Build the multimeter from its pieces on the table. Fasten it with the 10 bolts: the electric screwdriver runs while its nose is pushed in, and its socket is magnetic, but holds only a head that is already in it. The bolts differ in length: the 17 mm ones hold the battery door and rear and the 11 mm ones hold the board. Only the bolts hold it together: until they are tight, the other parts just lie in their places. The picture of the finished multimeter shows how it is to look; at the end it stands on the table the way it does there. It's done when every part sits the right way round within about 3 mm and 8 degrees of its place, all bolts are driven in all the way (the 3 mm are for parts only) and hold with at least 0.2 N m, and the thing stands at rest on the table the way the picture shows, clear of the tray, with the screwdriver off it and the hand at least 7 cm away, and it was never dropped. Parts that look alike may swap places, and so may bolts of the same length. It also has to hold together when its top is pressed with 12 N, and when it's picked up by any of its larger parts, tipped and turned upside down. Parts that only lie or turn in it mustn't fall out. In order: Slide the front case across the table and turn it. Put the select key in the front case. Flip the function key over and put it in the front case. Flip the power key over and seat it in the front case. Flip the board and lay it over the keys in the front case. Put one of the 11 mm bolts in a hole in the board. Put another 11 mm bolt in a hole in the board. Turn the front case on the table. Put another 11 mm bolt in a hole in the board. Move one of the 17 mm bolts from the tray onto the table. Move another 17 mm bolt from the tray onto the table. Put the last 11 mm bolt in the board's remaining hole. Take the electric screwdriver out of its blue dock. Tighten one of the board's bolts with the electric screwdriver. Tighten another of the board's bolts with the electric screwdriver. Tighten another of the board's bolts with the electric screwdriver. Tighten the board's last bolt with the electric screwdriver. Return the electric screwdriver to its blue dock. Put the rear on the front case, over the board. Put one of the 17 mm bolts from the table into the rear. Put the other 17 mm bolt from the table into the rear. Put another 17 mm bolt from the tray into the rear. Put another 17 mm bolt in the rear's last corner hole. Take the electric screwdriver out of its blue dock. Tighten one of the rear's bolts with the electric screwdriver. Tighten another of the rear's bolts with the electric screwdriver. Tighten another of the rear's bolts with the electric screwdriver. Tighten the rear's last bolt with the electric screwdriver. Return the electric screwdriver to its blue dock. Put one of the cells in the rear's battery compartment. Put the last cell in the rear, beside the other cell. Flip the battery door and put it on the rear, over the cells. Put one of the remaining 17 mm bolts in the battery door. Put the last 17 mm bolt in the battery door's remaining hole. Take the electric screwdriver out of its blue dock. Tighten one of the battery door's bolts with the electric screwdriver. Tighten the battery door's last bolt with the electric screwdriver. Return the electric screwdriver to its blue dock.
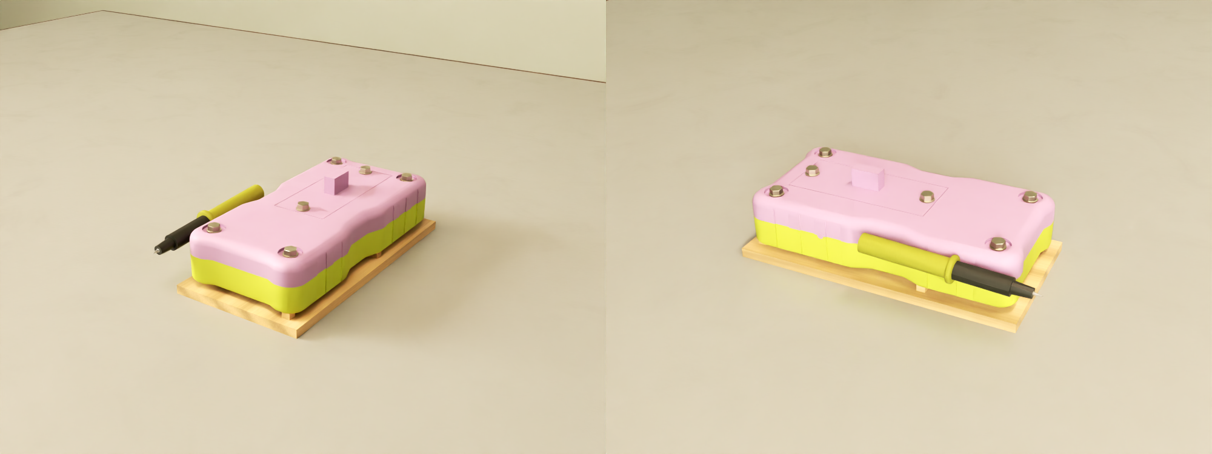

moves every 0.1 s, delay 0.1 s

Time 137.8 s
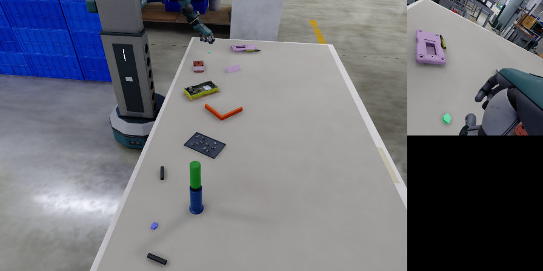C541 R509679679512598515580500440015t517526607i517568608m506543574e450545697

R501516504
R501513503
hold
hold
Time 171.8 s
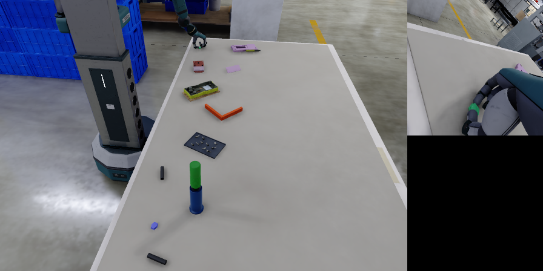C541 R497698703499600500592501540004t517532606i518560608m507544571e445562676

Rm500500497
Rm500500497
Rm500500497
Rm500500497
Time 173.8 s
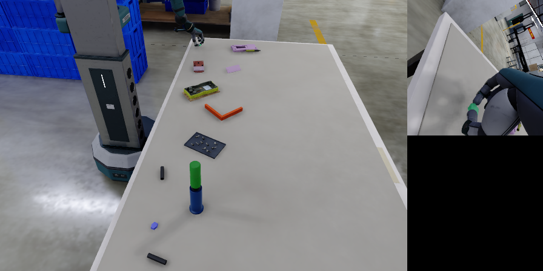C541 R497693703529593478563499578005t518532607i518560608m507544565e443559678

R499500501492487489500m500500501
R499500500493488488500
R499500500494489487500
R499501499494489486500
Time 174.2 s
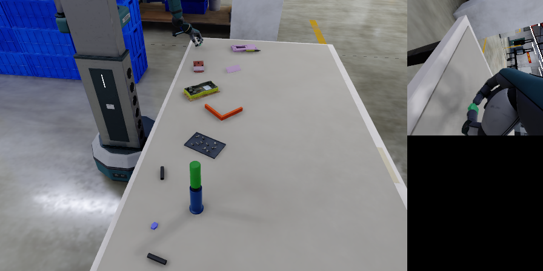C541 R498693703545585475549499587005t518532607i518559608m507544566e443560679

R498501499494490486500
R498501499494490485500
R499501500494491485500
R499501500494492484500t500502499i500498500
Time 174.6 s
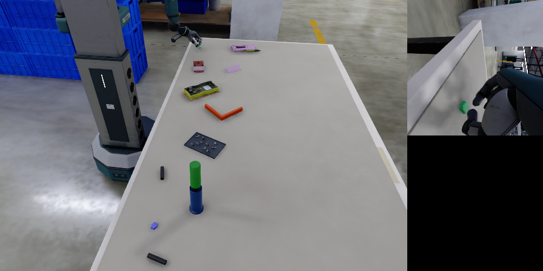C541 R498692702568570476534499594002t518534606i519557606m507544566e444565681

R499501500495493483500t500502499
R500500500501501503500i500499500
Rt500502500i500498500
hold
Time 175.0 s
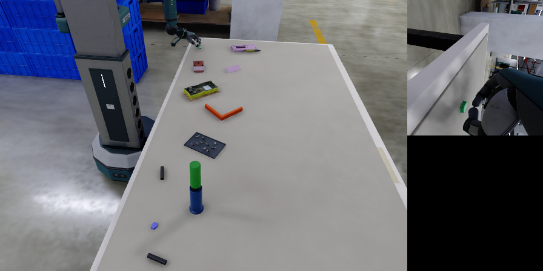C541 R498693703576561478528500596000t518536605i519556607m507544566e445569682

hold
R500500500500500500500t500501500i500498500
R500500500t500501500
Rt500499500i500501500m500500501
Rt500493501i499510501m500499503
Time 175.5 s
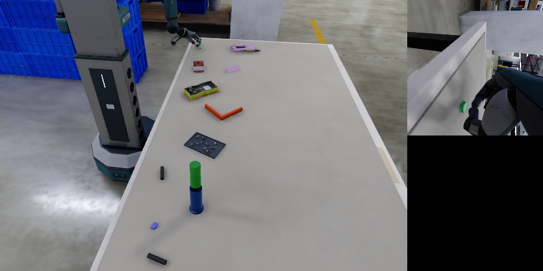C541 R498692703572565477531500595000t518537605i519553607m507544566e444567681

Rt499486501i498517501m500500504
Rt499487502i498516501m499501504
Rt499491501i499510500m499500506
Rt499496500
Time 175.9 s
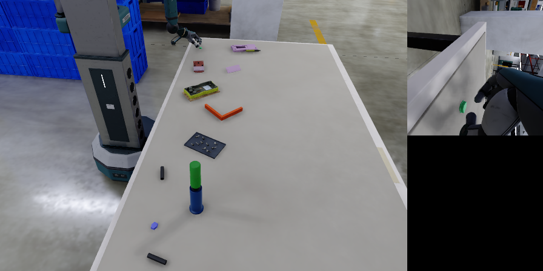C541 R498692703572565477531500595016t517526607i517568608m506544570e444567681

hold
hold
R500494500501501501500
R500486500502502503500t501501500i500499500
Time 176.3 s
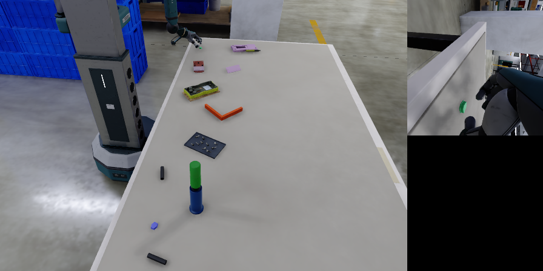C541 R498692703572565477531500595021t516522607i517573608m506544575e444567681

R501484499504505507500
R501489499506507510500
R502493499507509512500t500501499i500498499m500500499
R502494500507510513500t500504499i500496499m501500497
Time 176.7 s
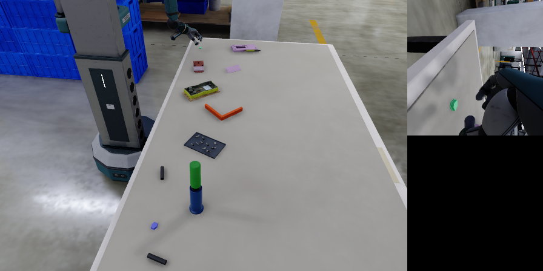C541 R498688702565572477537497593020t517523607i517572608m506544575e443561680

R502494500507510512500t500506498i501494498
R501495499507511512500t500508498i501493498m500500497
R502495499507511512500t501505499m500500497
R502495499506511512500t500496502i499503502m500500503
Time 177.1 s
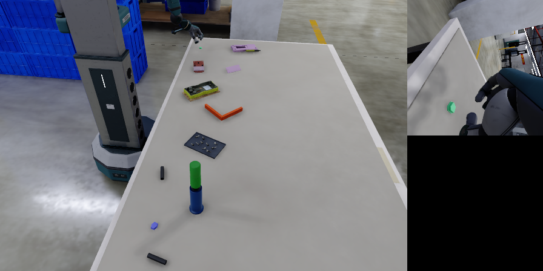C541 R498686702548585477550495586011t517528605i518565606m506544571e441555678

R502495500506511512500t500495502m500500502
R501495500506512511500t499497502i499503502m500500504
R501496500505511510500
R501497500504509508500m500500501
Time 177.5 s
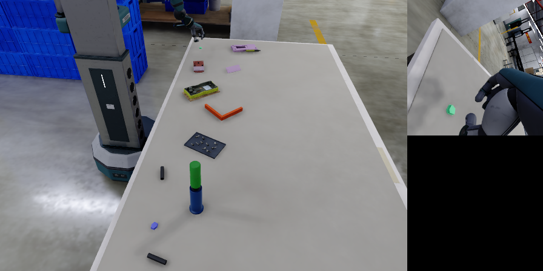C541 R498684702529593479564498576015t517526606i517568608m506544573e440551676

R501498500503506505500
hold
R500499500500501501500
hold
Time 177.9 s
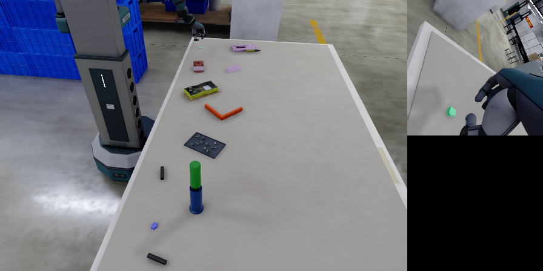C541 R498684702520596481571499570014t517526607i517568608m506544574e440550676

hold
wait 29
R499494496500501500500
R499485490501503500500
R497483478503508501500
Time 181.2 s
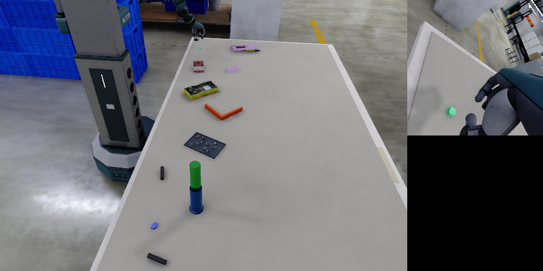C541 R498683702519596481572500570014t517526607i517568608m506544574e439549675

R495491464504513503500
R494498456505515504500
R495500454505516503500
R495500454505517503500
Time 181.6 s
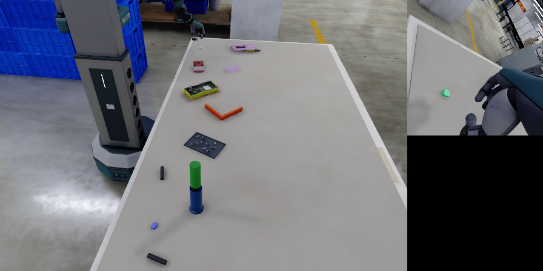C541 R496679691514598483580499560014t517526607i517568608m506544574e439544668

R494500453505517503500t500499500
R495500454505517502500
R495500455505516502500
R495500455504517502500
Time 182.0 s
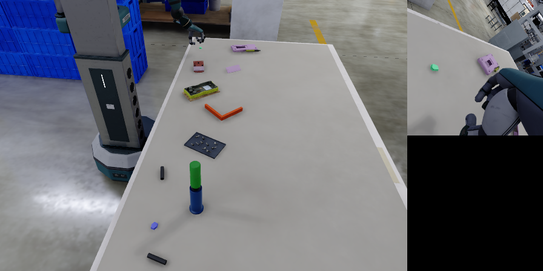C541 R492678671506599489593498536015t517526607i517568608m506544574e440541658

R495500455504517502500i500501500
R495500456505517501500
R494501456505517501500
R495501458504516501500
